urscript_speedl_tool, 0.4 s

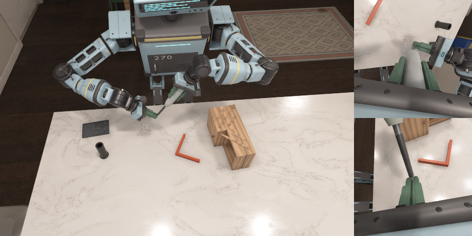R -119 996 757, 72 69 5, 8 0 -100, 2. L -19 861 764, -54 84 -5, -84 -54 -8, 33. Base. Camera 1166, -1 80 60, 100 1 0

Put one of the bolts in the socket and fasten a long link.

speedl(in_tool([-0.016, -0.002, 0.004, 0.00, 0.00, 0.00]), a=5) # right
rq_move(255) # right
speedl(in_tool([0.000, 0.000, 0.000, 0.00, 0.00, 0.00]), a=5) # left
rq_move(252) # left
set_base([0.000, 0.000, 0.000])
